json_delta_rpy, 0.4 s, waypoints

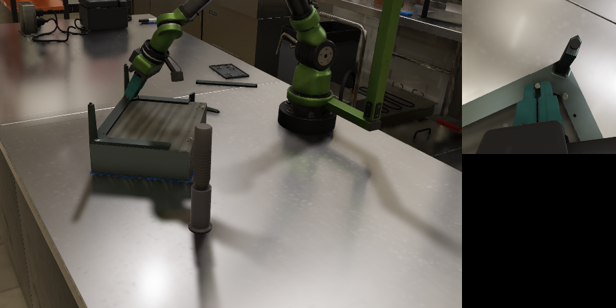R 478 -168 109, 32 -40 -86, -78 -63 0, 6. Camera 977 1098 604, -49 -75 -44, -85 52 5

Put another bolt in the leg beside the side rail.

{"arm": {"position": {"x": -0.9, "y": -0.4, "z": -5.9}, "grip": 0.00}}
